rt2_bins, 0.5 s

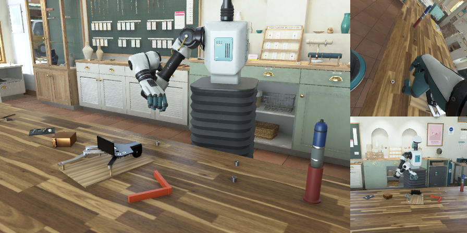R 409 -214 147, 0 0 -100, 50 87 0, 15, tips 17 26 107, 17 68 108, 6 44 74, -10 40 66, -21 39 59. Base. Camera 1565 247 474, -91 -30 -27, -31 95 0

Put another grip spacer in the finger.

0 129 128 104 128 128 129 214 128 128 128 128 128 128 128 128 128 128 128 128 128 128 128 128 128 128
